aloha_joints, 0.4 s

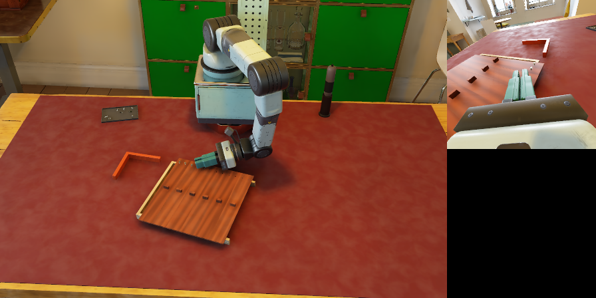R joints -24 79 4 119 -82 79 19, 311 -98 44, 22 -95 -22, -97 -22 0, 6. Camera 1525 58 1129, -77 -4 -64, -5 100 -1
[-0.418, 1.385, 0.074, 2.078, -1.426, 1.375, 0.331, 0.07]

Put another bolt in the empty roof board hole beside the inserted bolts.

[-0.419, 1.391, 0.073, 2.073, -1.426, 1.375, 0.332, 0.23]
